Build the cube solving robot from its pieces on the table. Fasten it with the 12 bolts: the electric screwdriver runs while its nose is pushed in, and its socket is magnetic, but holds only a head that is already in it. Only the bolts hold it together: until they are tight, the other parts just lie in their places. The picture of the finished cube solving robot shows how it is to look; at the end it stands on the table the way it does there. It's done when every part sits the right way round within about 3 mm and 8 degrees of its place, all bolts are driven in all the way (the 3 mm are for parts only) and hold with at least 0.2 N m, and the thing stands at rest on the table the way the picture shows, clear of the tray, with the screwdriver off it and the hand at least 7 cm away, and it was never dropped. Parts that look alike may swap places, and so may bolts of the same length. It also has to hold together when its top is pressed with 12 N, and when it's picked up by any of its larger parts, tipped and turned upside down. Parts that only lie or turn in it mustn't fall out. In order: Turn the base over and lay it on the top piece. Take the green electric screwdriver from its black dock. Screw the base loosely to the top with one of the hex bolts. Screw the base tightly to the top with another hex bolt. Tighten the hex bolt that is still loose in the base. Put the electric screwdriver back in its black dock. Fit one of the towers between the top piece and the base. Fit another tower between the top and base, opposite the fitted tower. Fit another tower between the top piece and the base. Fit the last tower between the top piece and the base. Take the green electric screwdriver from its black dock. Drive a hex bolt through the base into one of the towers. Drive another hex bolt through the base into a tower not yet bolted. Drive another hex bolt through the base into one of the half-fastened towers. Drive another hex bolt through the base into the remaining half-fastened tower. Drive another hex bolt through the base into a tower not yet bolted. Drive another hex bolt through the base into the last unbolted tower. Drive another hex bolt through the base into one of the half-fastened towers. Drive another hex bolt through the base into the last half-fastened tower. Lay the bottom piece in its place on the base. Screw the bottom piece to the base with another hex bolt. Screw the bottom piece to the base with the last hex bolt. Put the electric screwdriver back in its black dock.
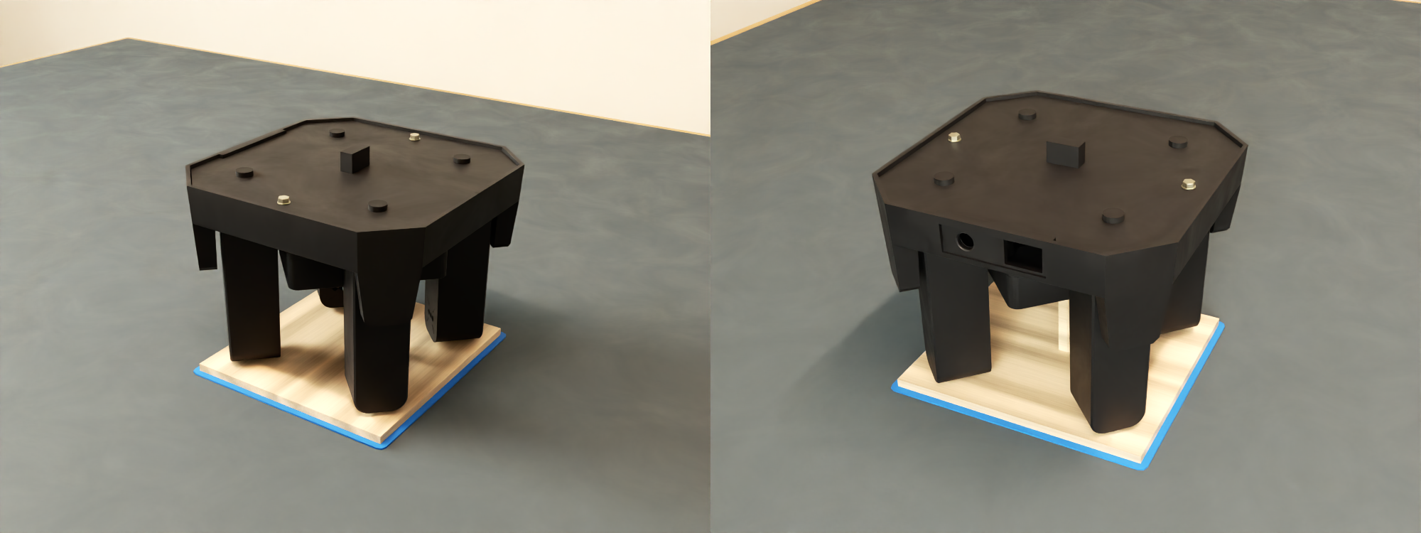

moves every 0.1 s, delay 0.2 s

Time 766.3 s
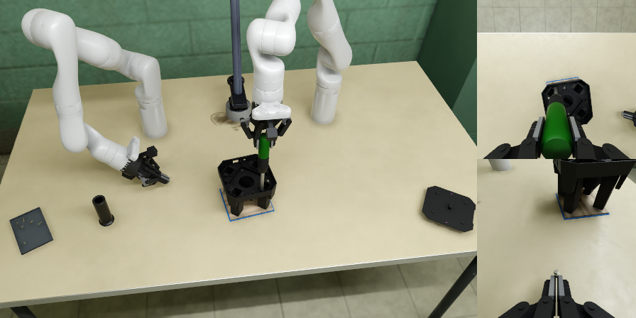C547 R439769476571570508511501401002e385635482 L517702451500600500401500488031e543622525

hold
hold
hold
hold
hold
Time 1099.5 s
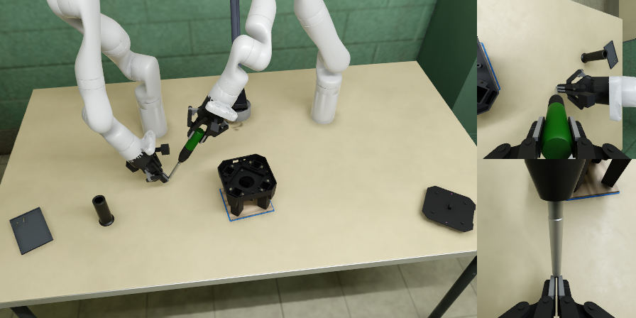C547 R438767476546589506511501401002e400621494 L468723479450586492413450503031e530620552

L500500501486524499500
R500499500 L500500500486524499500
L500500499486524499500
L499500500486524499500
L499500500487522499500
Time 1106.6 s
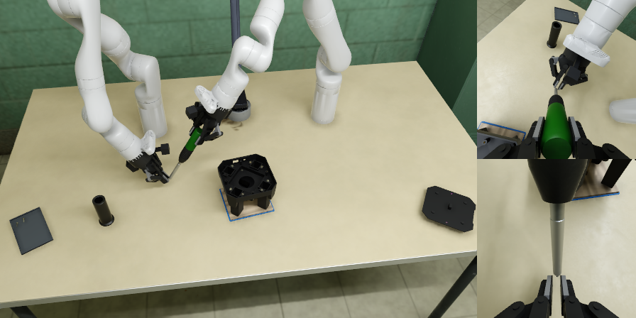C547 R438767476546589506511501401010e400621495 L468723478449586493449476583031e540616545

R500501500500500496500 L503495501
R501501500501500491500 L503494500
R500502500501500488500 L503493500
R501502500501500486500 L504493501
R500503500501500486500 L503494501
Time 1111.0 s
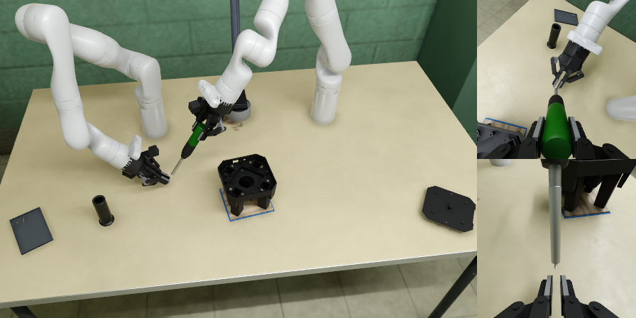C547 R439768476568573508512500401010e380633487 L470719479449586493449476583031e543614547

hold
hold
hold
hold
hold
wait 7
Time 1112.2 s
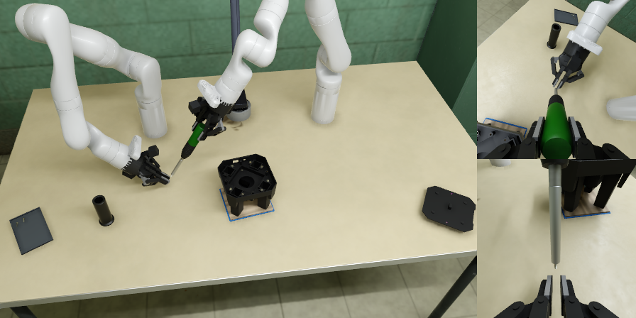C547 R439768476568573508512500401010e380633487 L470719479449586493449476583031e543614547

hold
hold
hold
hold
hold
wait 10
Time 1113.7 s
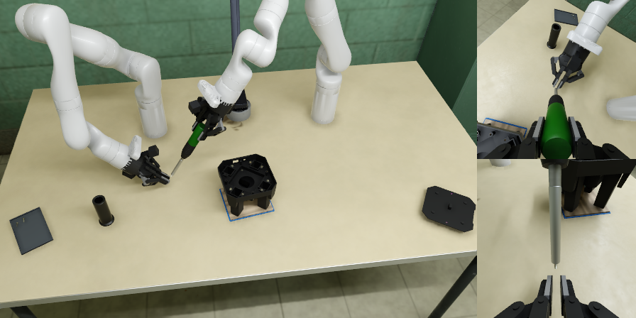C547 R439768476568573508512500401010e380633487 L470719479449586493449476583031e543614547

hold
hold
hold
hold
hold
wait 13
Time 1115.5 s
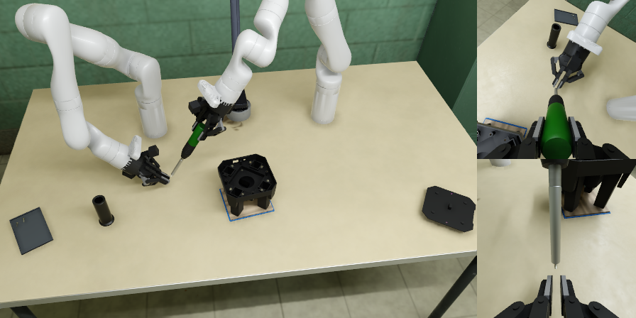C547 R439768476568573508512500401010e380633487 L470719479449586493449476583031e543614547

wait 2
L501498500
L503494500
L506486499500497500500e504497508
L509475498501493498500e501496518
L509469498501490495500
L507468497501488494500e498498520
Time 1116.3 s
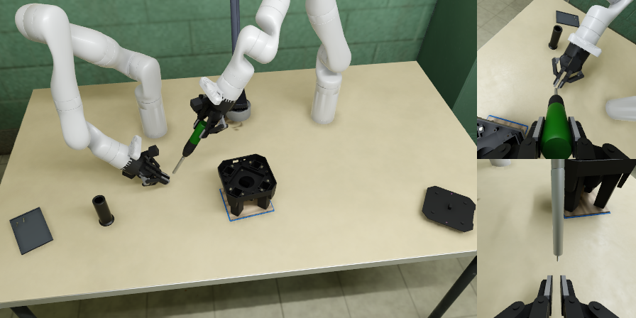C547 R439768476568573508512500401010e380634487 L472715479450586492446476581031e544614548

L505470497501488494500
L504472498502487495500
L504471497502486494500
L505470496503486494500
L505469495503485494500
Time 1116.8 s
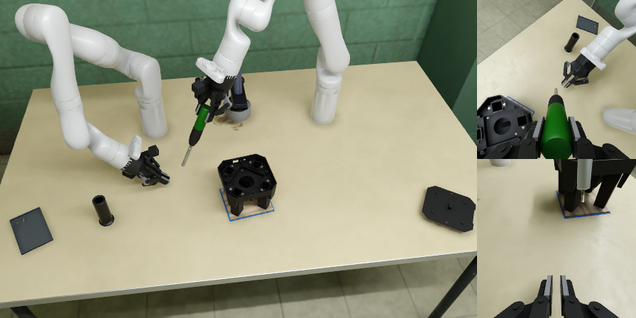C547 R439768476568572508512500401010e380634487 L475699478461591485427480566031e543613557

L506468493504484493500
L507467491505483493500
L511468488505481493500
L515475486506479492500
L518487483509476492500
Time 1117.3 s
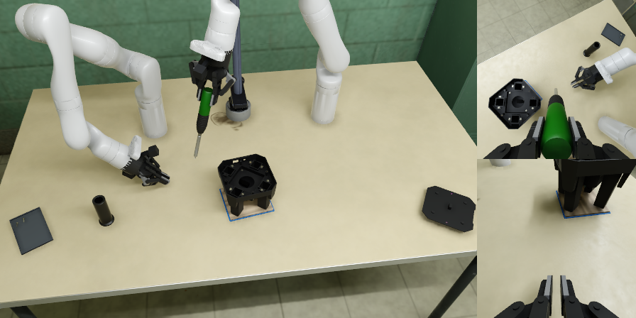C547 R439768476568573508512500401010e380633487 L479682475478596483409486540031e536616556

L520506483510475492500
L518523485509477494500
L512531490507482495500
L508531493506486496500
L504522497504491498500
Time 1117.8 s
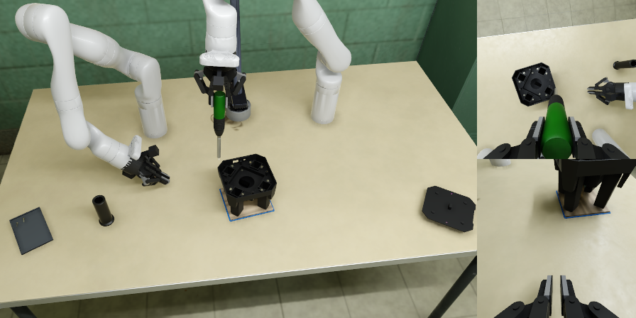C547 R439768476568573508512500401010e380633487 L488683467496600494400496499031e526625540

L502513498
L500504499
hold
hold
hold
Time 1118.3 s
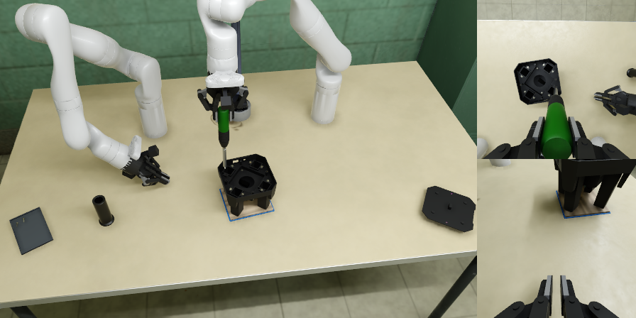C547 R439768476568573508512500401010e380633487 L490691466499600498401498488031e522629537

hold
hold
hold
hold
hold
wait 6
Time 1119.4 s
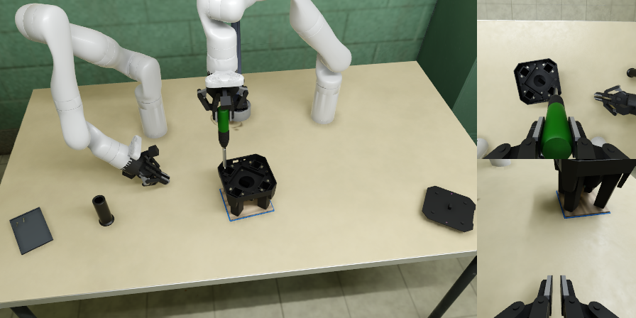C547 R439768476568573508512500401010e380634487 L490691466499600498401499488031e522629537

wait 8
L500500500
L500503500
L501506500
L501509500
L501510500
L501509500
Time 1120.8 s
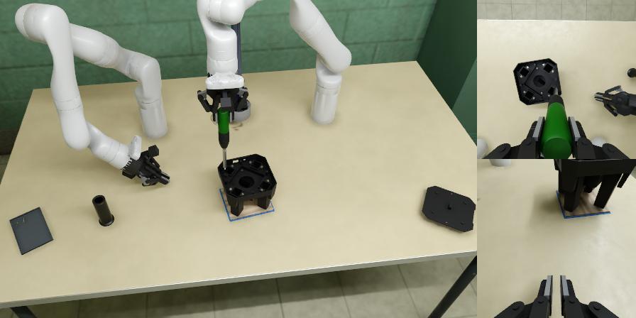C547 R439768476568573508512500401010e380633487 L490693466499600498401499488031e522629537

L501507500
L500505500
L499504501
hold
L500501501
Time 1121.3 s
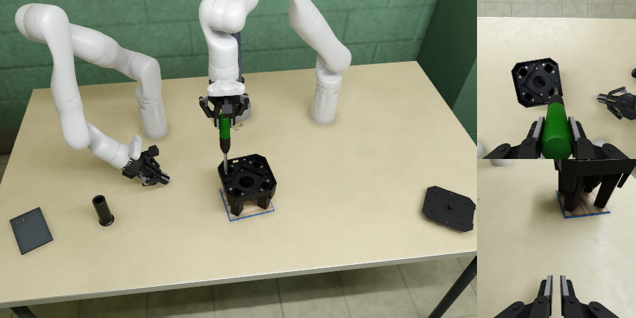C547 R439768476568573508512500401010e380633487 L490698466499600498401498488031e522629539

hold
L500500500
L500500500
L501501500
hold
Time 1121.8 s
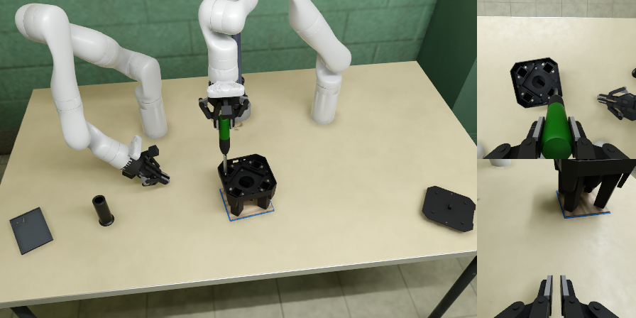C547 R439768476568573508512500401010e380633487 L490699466499600498401498488031e521629539

L500500500
hold
L500501499
L500502499
hold
L500503500
